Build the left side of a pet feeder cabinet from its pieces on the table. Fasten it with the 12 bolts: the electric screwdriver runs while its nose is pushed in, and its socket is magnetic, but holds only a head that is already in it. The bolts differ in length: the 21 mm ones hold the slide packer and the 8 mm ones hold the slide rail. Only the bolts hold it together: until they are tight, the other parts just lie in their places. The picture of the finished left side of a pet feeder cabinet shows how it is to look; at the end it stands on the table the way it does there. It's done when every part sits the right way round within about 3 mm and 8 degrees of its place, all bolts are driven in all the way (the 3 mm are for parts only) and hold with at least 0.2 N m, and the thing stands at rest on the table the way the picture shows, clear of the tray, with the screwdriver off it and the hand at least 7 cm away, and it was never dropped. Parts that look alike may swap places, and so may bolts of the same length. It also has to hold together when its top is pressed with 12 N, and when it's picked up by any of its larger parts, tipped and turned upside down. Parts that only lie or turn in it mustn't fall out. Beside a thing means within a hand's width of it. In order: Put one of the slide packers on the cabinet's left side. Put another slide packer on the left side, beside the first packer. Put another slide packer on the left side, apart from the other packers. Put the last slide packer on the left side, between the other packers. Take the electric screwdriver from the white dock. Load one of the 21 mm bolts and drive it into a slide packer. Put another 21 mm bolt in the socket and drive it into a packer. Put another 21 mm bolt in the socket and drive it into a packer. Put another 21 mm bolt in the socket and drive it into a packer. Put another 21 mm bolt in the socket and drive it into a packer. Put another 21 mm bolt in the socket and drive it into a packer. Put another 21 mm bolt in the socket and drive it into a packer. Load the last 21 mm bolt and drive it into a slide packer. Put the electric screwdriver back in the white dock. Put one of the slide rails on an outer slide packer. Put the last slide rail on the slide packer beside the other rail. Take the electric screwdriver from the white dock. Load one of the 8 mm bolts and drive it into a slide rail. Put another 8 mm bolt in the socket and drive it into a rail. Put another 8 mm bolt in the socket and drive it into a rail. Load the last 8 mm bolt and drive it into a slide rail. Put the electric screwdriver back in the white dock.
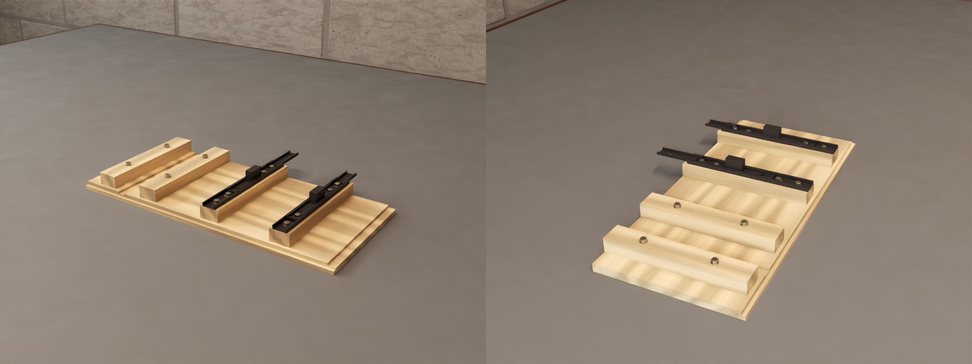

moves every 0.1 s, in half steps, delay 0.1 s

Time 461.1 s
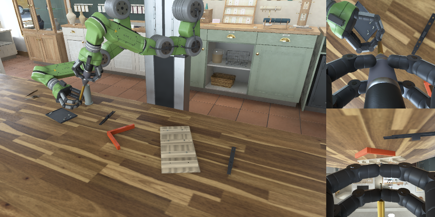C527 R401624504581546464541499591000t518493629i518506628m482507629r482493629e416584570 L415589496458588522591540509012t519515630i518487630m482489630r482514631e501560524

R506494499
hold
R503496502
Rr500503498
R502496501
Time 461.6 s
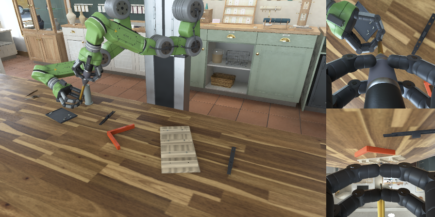C527 R401623503581546464541499591000t518493629i518506628m482507629r482493629e416584571 L415589496458588522591541509012t519515630i518487630m482489630r482514631e501560524

hold
hold
R504498498
hold
R504496501
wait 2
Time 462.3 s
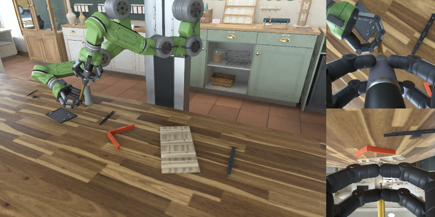C527 R401623503581546464541499591000t518493629i518506628m482507629r482493629e416583570 L415589496458588522591540509012t519515630i518487630m482489630r482514631e501560524

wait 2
R500502503
R498506503
R496510505
R496514505
R493516505
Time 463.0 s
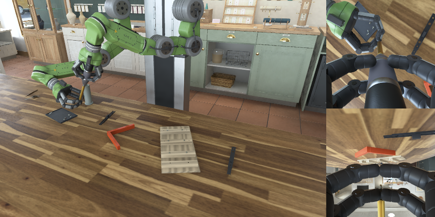C527 R401625504581546464541499591000t518493629i518506628m482507629r482493629e415584570 L415589496459588522591540509012t519515630i518487630m482489630r482514631e501560524

R492518507
R495512506
R499506507t500502500i500498500r500503499
Rt500503500i500497500r500503499
Rt500503499i500496499m500497499
